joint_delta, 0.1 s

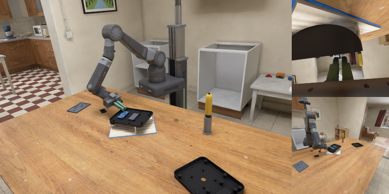R joints -10 64 76 70 81 44, 500 269 84, -31 89 -33, -95 -31 7, 6. Torso joints 449. Base. Camera 930 1305 630, -46 -79 -40, -85 53 -8

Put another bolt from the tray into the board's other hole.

R500503499501499498498
